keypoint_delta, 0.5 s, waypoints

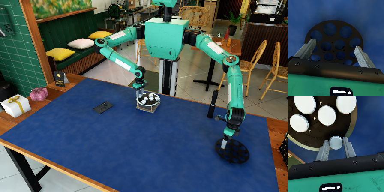R -38 823 1268, -2 100 0, -71 -1 -70, 36. L 501 849 790, -1 100 0, 68 0 73, 101. Base. Camera 915, 0 55 84, 100 0 0

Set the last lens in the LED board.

R500503499494499494506499509 L500500500500500500500500500 B500500500
